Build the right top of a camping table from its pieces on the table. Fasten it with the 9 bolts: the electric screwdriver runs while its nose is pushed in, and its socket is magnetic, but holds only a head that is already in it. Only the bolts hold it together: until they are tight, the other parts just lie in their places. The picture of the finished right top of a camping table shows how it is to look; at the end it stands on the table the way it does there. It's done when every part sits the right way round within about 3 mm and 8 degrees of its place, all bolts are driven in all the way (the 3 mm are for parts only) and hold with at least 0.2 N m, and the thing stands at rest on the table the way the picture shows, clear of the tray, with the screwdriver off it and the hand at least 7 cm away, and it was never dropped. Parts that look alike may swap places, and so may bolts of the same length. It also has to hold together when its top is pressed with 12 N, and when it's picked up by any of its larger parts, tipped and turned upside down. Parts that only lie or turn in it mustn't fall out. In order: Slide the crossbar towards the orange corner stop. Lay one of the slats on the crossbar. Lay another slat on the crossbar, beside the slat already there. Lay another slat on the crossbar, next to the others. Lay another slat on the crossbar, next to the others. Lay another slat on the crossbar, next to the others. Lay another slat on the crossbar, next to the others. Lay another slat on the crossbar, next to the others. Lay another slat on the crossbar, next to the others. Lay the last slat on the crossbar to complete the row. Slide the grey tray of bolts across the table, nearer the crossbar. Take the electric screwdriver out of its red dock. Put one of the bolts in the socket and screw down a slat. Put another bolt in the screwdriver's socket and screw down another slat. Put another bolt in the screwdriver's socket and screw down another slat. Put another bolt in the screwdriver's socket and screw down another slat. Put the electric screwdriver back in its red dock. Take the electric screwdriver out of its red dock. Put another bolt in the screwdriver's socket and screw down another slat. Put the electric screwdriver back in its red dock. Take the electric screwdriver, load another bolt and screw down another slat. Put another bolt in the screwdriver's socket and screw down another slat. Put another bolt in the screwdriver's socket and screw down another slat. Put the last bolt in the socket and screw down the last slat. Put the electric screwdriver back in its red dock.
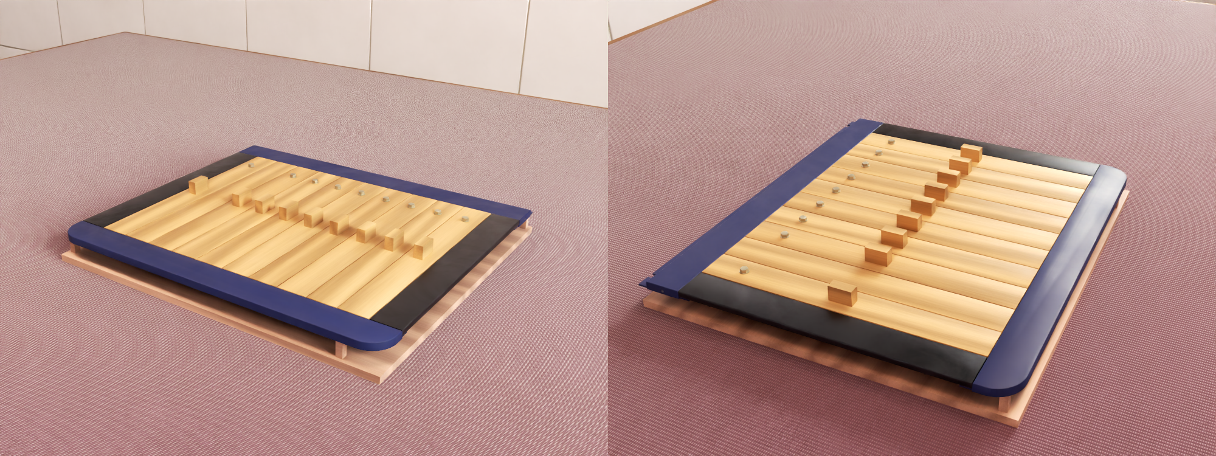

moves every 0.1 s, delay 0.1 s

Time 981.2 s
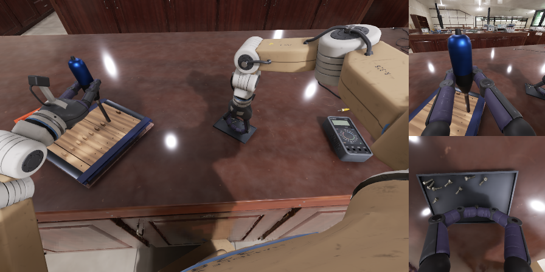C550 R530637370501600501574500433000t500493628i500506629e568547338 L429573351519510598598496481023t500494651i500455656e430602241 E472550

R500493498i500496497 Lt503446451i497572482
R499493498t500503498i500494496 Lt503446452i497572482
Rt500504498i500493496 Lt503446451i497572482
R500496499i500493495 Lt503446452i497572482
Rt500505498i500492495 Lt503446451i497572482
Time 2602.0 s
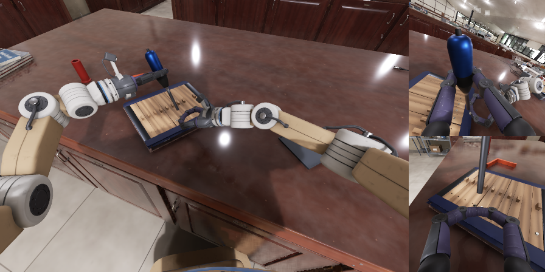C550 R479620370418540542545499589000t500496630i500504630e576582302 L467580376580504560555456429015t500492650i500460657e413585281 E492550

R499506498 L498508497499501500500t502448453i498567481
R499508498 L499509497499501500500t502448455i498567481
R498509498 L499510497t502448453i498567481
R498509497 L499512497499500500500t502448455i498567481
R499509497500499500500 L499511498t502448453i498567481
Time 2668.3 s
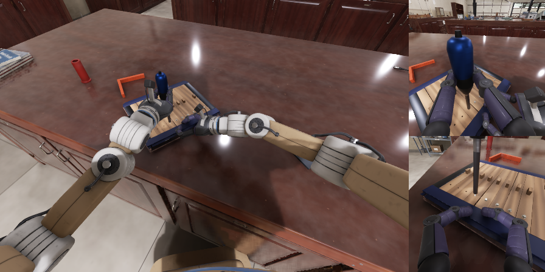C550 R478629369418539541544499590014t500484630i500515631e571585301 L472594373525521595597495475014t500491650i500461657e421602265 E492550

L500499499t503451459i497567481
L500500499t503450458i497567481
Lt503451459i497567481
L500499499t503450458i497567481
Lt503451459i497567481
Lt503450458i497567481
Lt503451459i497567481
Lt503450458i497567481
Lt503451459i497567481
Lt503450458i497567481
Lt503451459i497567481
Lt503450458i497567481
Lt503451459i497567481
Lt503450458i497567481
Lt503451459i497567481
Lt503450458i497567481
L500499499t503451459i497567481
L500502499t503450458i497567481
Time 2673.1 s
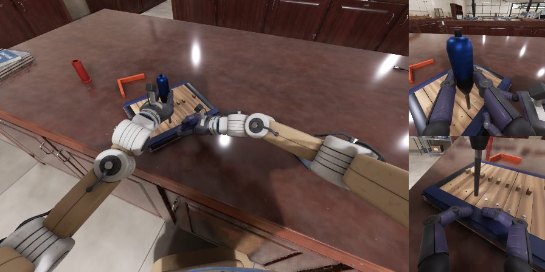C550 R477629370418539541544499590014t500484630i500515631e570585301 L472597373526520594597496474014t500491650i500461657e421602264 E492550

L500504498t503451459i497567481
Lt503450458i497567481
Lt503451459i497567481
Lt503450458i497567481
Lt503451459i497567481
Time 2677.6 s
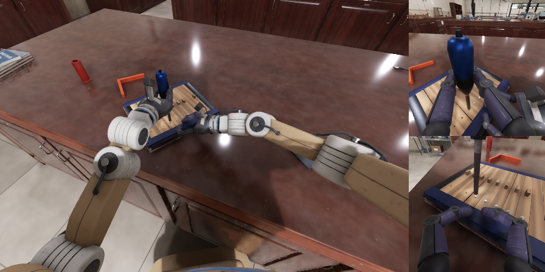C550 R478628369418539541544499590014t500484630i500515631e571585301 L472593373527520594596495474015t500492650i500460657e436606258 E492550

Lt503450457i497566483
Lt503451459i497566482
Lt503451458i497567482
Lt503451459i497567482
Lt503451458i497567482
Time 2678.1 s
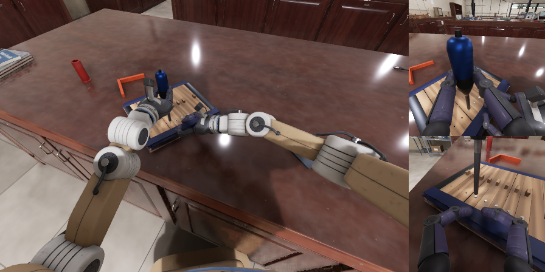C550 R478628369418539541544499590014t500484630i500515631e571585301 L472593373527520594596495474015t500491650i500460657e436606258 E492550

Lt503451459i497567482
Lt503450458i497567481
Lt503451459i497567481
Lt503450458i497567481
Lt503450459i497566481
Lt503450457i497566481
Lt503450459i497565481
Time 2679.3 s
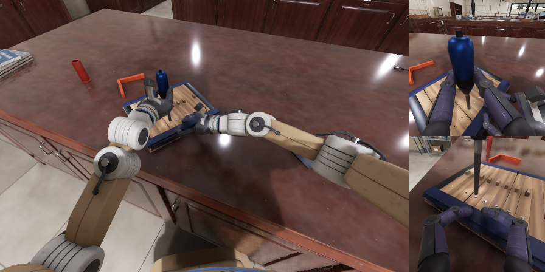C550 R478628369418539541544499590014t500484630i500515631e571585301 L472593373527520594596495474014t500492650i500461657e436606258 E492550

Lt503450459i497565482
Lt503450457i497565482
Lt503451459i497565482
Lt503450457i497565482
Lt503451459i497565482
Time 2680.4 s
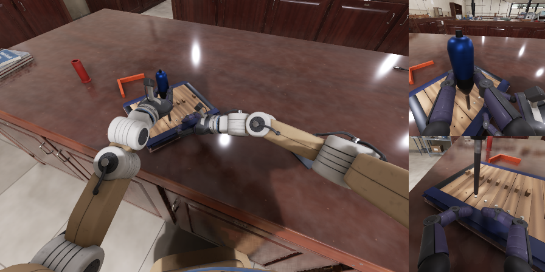C550 R478628369418539541544499590014t500484630i500515631e571585301 L472593373527520594596495474014t500492650i500461657e436606258 E492550

Lt503450457i497565483
Lt503451459i497565483
Lt503450458i497566482
Lt503451459i497567482
Lt503450458i497567482
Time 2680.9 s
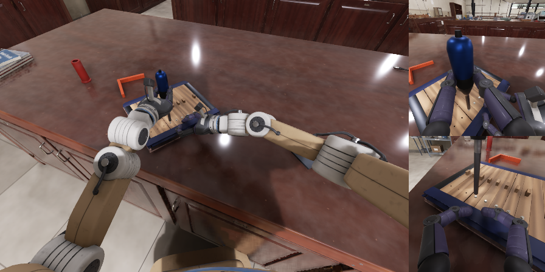C550 R478628369418539541544499590014t500484630i500515631e571585301 L472593373527520594596495474015t500491650i500460657e436606258 E492550

Lt503451459i497566482
Lt503450457i497566482
Lt503451459i497566482
Lt503450458i497566482
Lt503451459i497567481
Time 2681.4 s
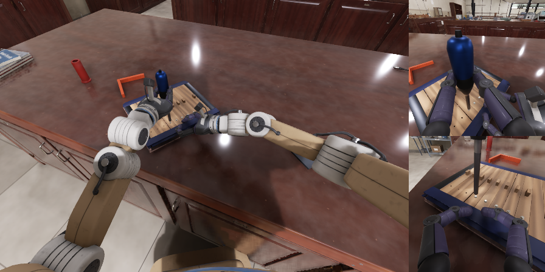C550 R478628369418539541544499590014t500484630i500515631e571585301 L472593373527520594596495474015t500491650i500460657e436606258 E492550

Lt503450458i497567481
Lt503451459i497567481
Lt503450457i497566481
Lt503450459i497566481
Lt503450457i497566481
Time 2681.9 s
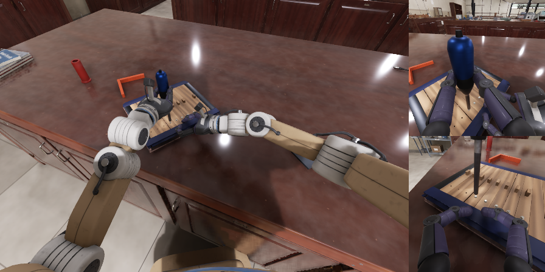C550 R478628369418539541544499590014t500484630i500515631e571585301 L472593373527520594596495474014t500492650i500461657e436606258 E492550

Lt503451459i497566481
Lt503450457i497565481
Lt503451459i497565482
Lt503450458i497565482
Lt503451459i497565482
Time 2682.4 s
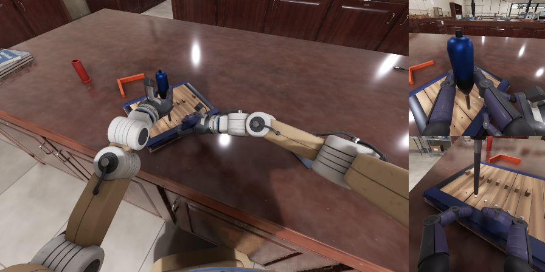C550 R478628369418539541544499590014t500484630i500515631e571585301 L472593373527520594596495474014t500492650i500461657e436606258 E492550

Lt503450458i497565482
Lt503451459i497565482
Lt503450457i497565482
Lt503451459i497565482
Lt503450457i497565482
Lt503451459i497565482
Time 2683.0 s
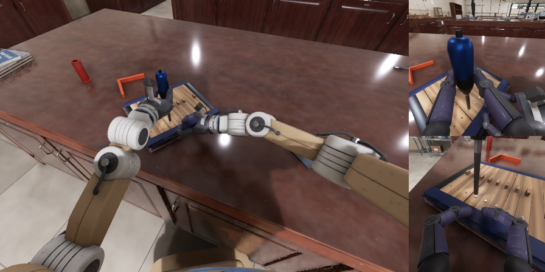C550 R478628369418539541544499590014t500484630i500515631e571585301 L472593373527520594596495474014t500492650i500461657e436606258 E492550

Lt503450457i497565482
Lt503451459i497565483
Lt503450457i497564483
Lt503451459i497565483
Lt503450458i497566482
Lt503451459i497566482
Lt503450458i497566482
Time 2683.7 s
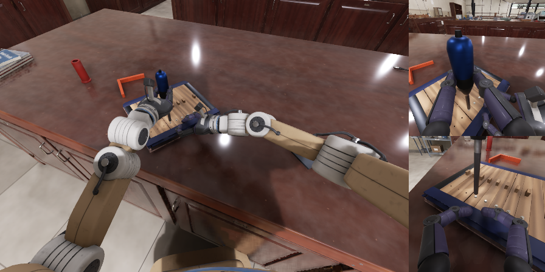C550 R478628369418539541544499590014t500484630i500515631e571585301 L472593373527520594596495474015t500491650i500460657e436606258 E492550

Lt503451459i497566482
Lt503450457i497565482
Lt503451459i497565482
Lt503450458i497566482
Lt503451459i497566482
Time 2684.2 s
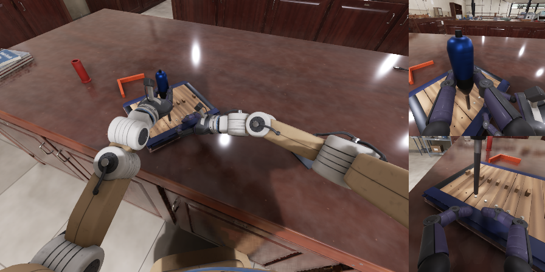C550 R478628369418539541544499590014t500484630i500515631e571585301 L472593373527520594596495474014t500491650i500461657e436606258 E492550

Lt503450458i497566482
Lt503451459i497566482
Lt503450457i497566482
Lt503451459i497566482
Lt503450458i497566482
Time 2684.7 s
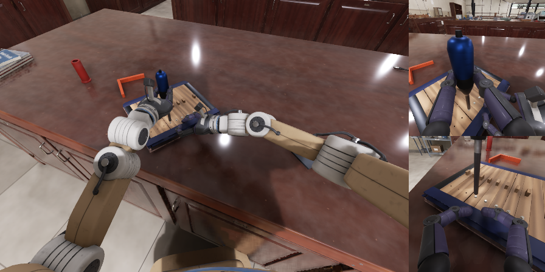C550 R478628369418539541544499590014t500484630i500515631e571585301 L472593373527520594596495474014t500491650i500461657e436606258 E492550

Lt503451459i497566482
Lt503450458i497566482
Lt503451459i497566482
Lt503450458i497566482
Lt503451459i497566482
Lt503450457i497566482
Lt503451459i497566482
Lt503450458i497566482
Lt503451459i497566482
Lt503450458i497566482
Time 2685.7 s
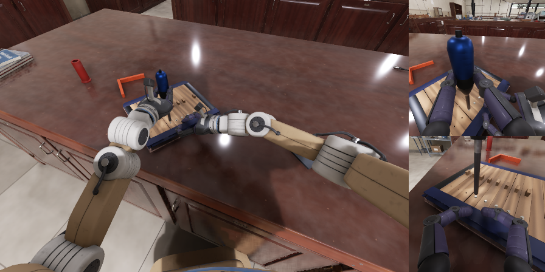C550 R478628369418539541544499590014t500484630i500515631e571585301 L472593373527520594596495474014t500492650i500461657e436606258 E492550

Lt503451459i497566482
Lt503450458i497566482
Lt503451459i497566481
Lt503450457i497566481
Lt503451459i497566481
Lt503450457i497566482
Lt503451459i497565482
Lt503450457i497565482
R500497498 L500497498t503451459i497566482
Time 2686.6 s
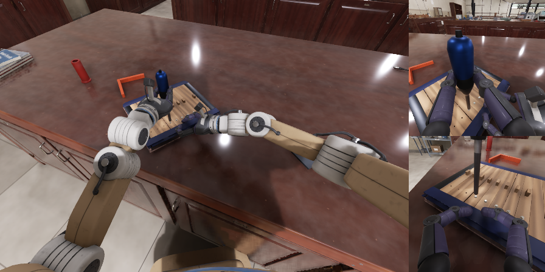C550 R478628369418539541544499590014t500484630i500515631e571585301 L472593373527520594596495474014t500491650i500461657e436606258 E492550

R501495498 L500495498t503450458i497566482
R503491498500501500500 L500491499t503451459i497566482
R506487498 L500486499t503450458i497566482
R511484502500502498500t500501500i500499500 L500481498500502500500t503451459i497566482
R517482508501504497500 L501476496500504500500t503450457i497566482
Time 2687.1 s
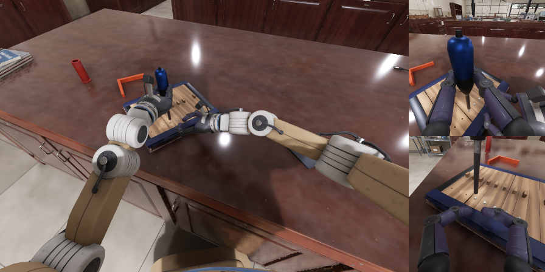C550 R479625369418539542545499589014t500484630i500515631e574585301 L472590373527520594596495474014t500492650i500461657e437605259 E492550

R521482517501508495500 L501472495500507501500t503451459i497566482
R525486525501510494500e506486508 L501470493499510501500t503450458i497566482
R528489532500512492500 L500471492499512500500t503451459i497566482
R531491535500514491500 L501474492500513500500t503450458i497566481
R533492533499515491500 L501480493500511500500t503451459i497566481
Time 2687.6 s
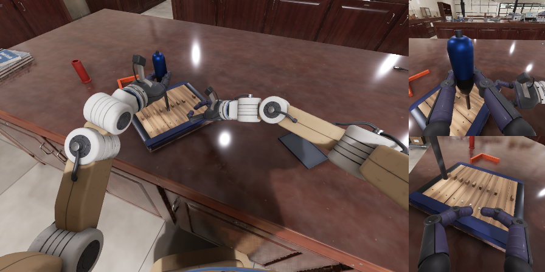C550 R491618380429546553557493582012t500485630i500514631e579580304 L473578370539521590592495461014t500492650i500461657e435602265 E492550

R535493531498514490500 L500486494499508500500t503450458i497566481
R538493528497515489500 L500491496499505500500t503451459i497565482
R540494524496514489500e496480511 Lt503450457i497565482
R541496519494514490500 L500497498t503450459i497565482
R542497515492513490500 Lt503450457i497565482
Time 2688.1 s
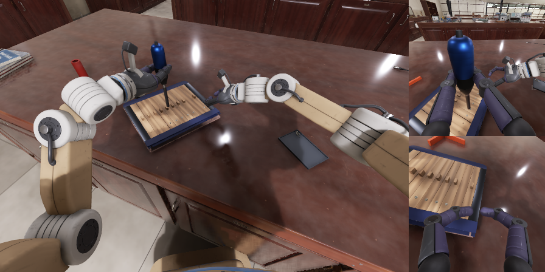C550 R510616396453559566574485566012t500485630i500514631e579572308 L473572368550522584587494450014t500492650i500461657e435598270 E492550

R541499508490512490500 Lt503451459i497565482
R543501503488511489500 Lt503450457i497565482
R545502496486511488500 Lt503451459i497565482
R544503489483509488500 Lt503450458i497565482
R539503482481507490500 Lt503451459i497565482
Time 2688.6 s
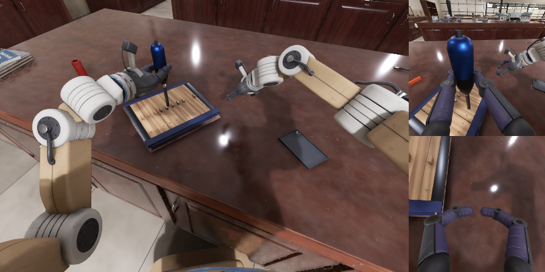C550 R534616400480577561583481552012t500485630i500514631e577562312 L473572368550522584587494450014t500491650i500461657e435598270 E492550

R532503477481504491500 Lt503450458i497565482
R528501475482502492500 Lt503451459i497565482
R524500473483500494500e466465503 Lt503450457i497565482
R519501466482498495500 Lt503451459i497565482
R515504460480496495500 Lt503450458i497565482
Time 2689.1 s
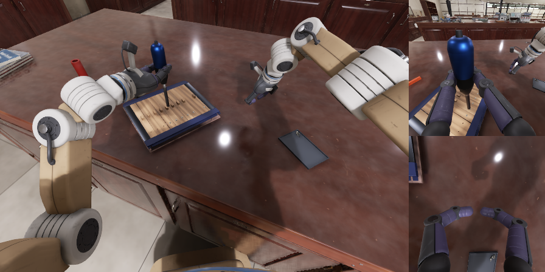C550 R552618391495594535585485551012t500485630i500514631e565546315 L473572368550522584587494450014t500492650i500461657e435598270 E492550

R514502462480495495500 L500498499t503451459i497565482
R512501466483495497500 Lt503450458i497565482
R509500473487495498500 Lt503451459i497565483
R505499483492497499500 Lt503450458i497565483
R502499490496499499500 Lt503451459i497565483
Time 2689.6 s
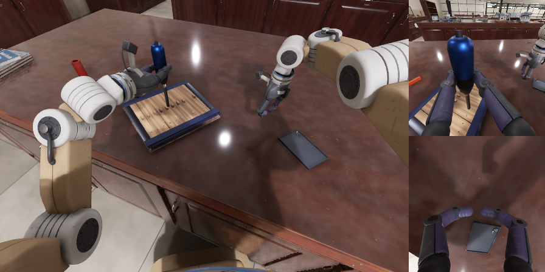C550 R558620375499600503579498561012t500485630i500514631e569544315 L473572368550522584587494450015t500491650i500460657e435598270 E492550

Lt503450458i497566482
Lt503451459i497566482
Lt504450458i497567482
Lt503451459i497566482
Lt504450458i497566482
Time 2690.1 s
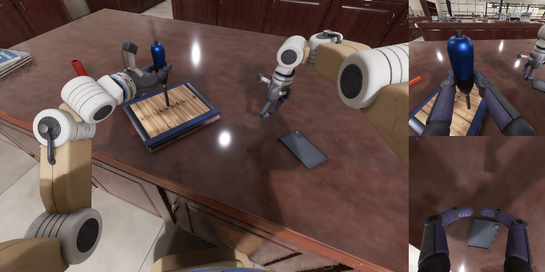C550 R559620373500600501579499562012t500485630i500514631e569545315 L473572368550522584587494450015t500492650i500461657e435598270 E492550

Lt503451459i497566482 B499498500
Lt504450457i497566482 B494490500
Lt503451459i497566482 B487477500
Lt504450458i497566481 B480465500
Lt503451459i497566481 B477459500
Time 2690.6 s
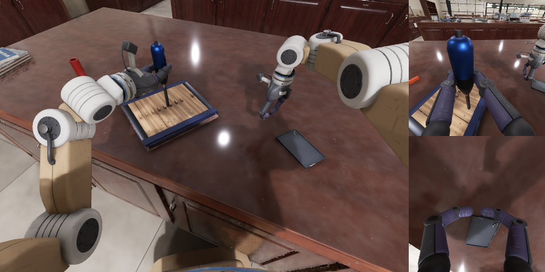C550 R559620373500600501579499562012t500485630i500514631e574544313 L474572368550522584587494450014t500491650i500460657e439598268 E492550

Lt504450458i497566481 B476458500
Lt503450459i497565481 B478462500
Lt504450457i497565482 B482470500
Lt503450459i497564482 B490483500
Lt504449457i497564482
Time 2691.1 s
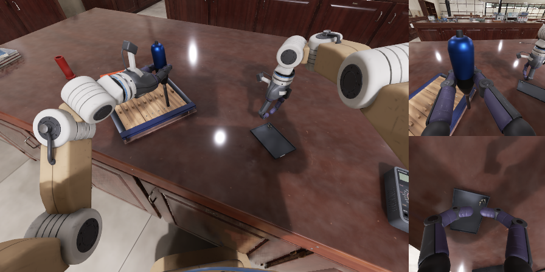C550 R558620374500600501579500562012t500485630i500514631e568545315 L473572368550522584587495450014t500492650i500462657e433598270 E492550

Lt503450459i497565482
L499498498501501500500t504450457i497565482
Lt503450459i497565482
Lt504450457i497565482
Lt504450459i497565482
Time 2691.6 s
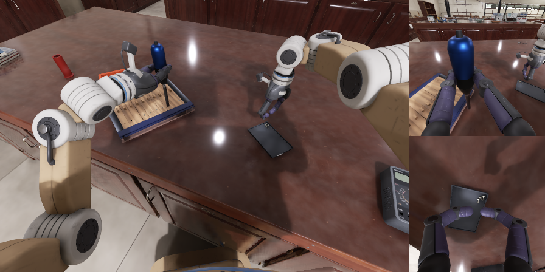C550 R559620373500600501579499562012t500485630i500514631e570545315 L473572368550521584586495450014t500492650i500461657e435598270 E492550

L499498499t504450457i497565482
Lt504451459i497565482
Lt504450457i497565482
Lt504451459i497565483
Lt504450458i497565483
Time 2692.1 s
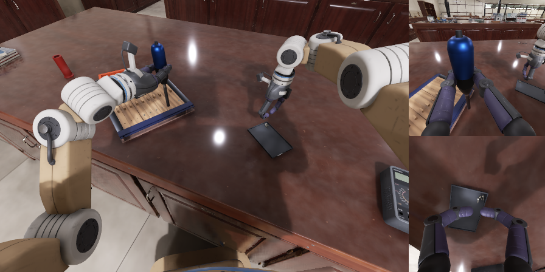C550 R559620373500600501579499562012t500485630i500514631e569545315 L473572368550521584586495450014t500491650i500461657e434598270 E492550

Lt504451459i497565483
Lt504451458i497567482
R500499496 Lt504451459i497567482
R500501496 Lt504451458i497567482
R501505496e502512499 Lt504451459i497567481
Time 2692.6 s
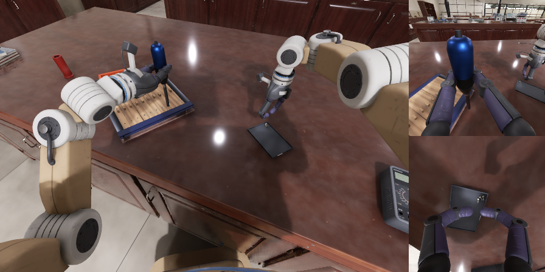C550 R559620373500600501579499562012t500485630i500514631e569545315 L473572368550521584586495450015t500491650i500460657e434598270 E492550

R501508496 Lt504451458i497567481
R502512496e503520498 Lt504451459i497567481
R501515497e502524497 Lt504450458i497566481
R501516497 Lt504451459i497566481
R500514497e500518497 Lt504450457i497566481
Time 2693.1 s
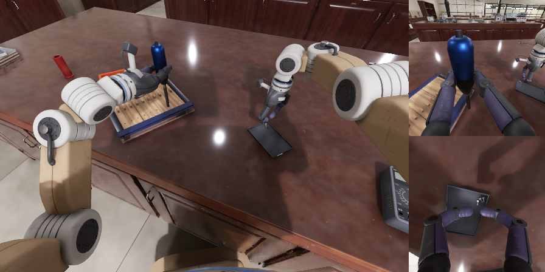C550 R560626373500600501579499562012t500485630i500514631e571553314 L473572368550521584586495450014t500492650i500461657e434598270 E492550

R500510497 Lt504450459i497566481
R499506497e499513497 Lt504450457i497566481
R499502497 Lt504451459i497566481
Lt504450457i497565481
Lt504451459i497566481
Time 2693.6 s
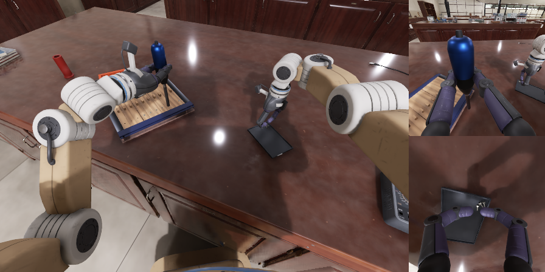C550 R560632373500600501579500562012t500485630i500514631e571559313 L473572368550521584586495450014t500492650i500461657e434598270 E492550

Lt504450458i497566481
Lt504451459i497566482
Lt504450458i497565482
Lt504451459i497565482
Lt504450457i497566482
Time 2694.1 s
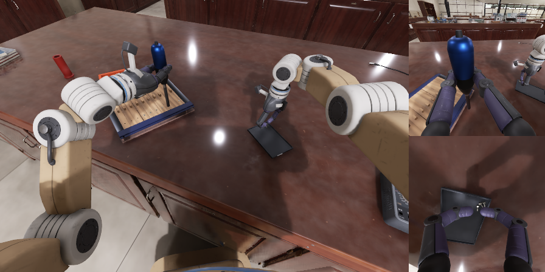C550 R560632373500600501579499562012t500485630i500514631e571560313 L473572368550521584586495450014t500492650i500461657e434598270 E492550

Lt504451459i497566481
Lt504450458i497566481
Lt504451459i497566481
Lt504450458i497566481
Lt504451459i497565481
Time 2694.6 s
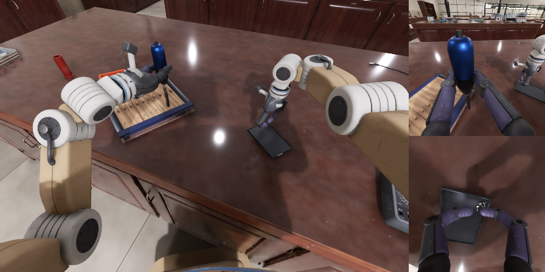C550 R560632373500600501579499562012t500485630i500514631e571560313 L473572368550521584586495450014t500492650i500461657e434598270 E492550

Lt504450457i497565482
Lt504451459i496565482
Lt504450457i496565482
Lt504451459i496565482
Lt504450458i496565482
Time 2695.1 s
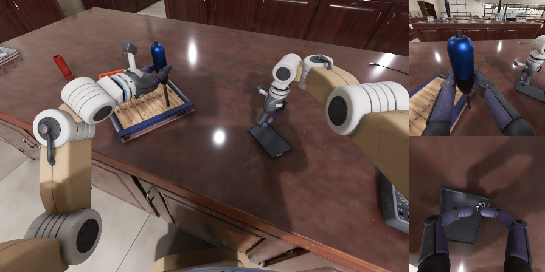C550 R560632373500600501579499562012t500485630i500514631e571560313 L473572368550521584586495450014t500491650i500461657e434598270 E492550

Lt504451459i496565482
Lt504450458i496565482
Lt504451459i496565482
Lt504450457i496565482
Lt504451459i496565482
R500499497500501500500 Lt504450458i496565482
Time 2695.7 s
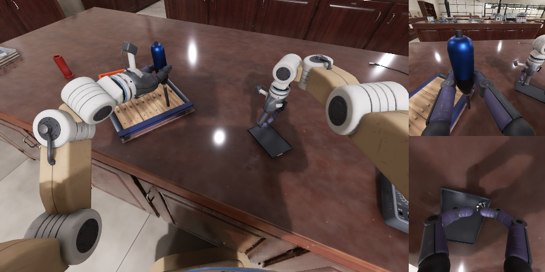C550 R560632373500600501579499562012t500485630i500514631e571560313 L473572368550521584586495450014t500492650i500461657e434598270 E492550

R501501497500503500500 Lt504451459i496565482
R501503497501505500500 Lt504450458i496565482
R501505497501505500500 Lt504451459i496565482
R501504497500504500500 Lt504450458i496565482
Lt504451459i496565482
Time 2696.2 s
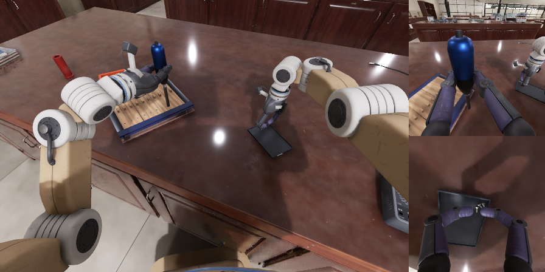C550 R560634373500600502582499557012t500485630i500514631e571561312 L473572368550521584586495450014t500492650i500461657e434598270 E492550

Lt504450457i496565482
R499498497 Lt504451459i496565482
Rt500505500i500495500 Lt504450458i496565482
Lt504451459i496565482
Rt500504500i500495500 Lt504450458i496565482
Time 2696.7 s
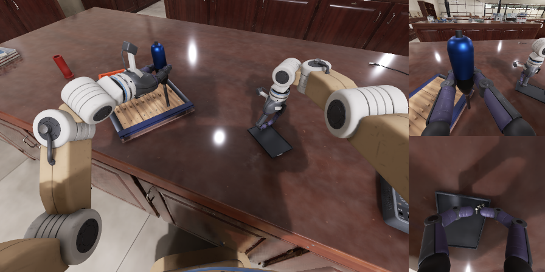C550 R560635373500600501583499556007t500488630i500512631e571561312 L473572368550521584586495450014t500492650i500461657e434598270 E492550

Rt500504500i500495500 Lt504451459i496565482
Ri500495500 Lt504450458i496565482
Rt500499499i500499499 Lt504451459i496565482
Rt500501498i500497498 Lt504450457i496565482
Lt504451459i496565482
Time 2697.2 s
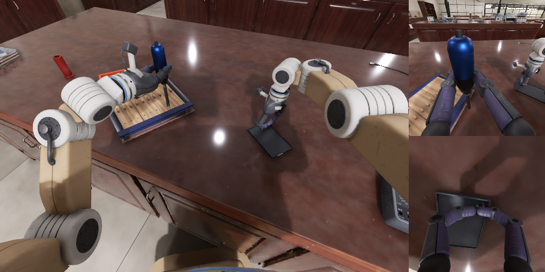C550 R560635373500600501583499556001t500490630i500508631e571561312 L473572368550521584586495450014t500492650i500461657e434598270 E492550

Rt500503499i500497499 Lt504450458i496565482
Lt504451459i496565482
Ri500496498 Lt504450458i496565482
Lt504451459i496565482
Lt504450458i496565482
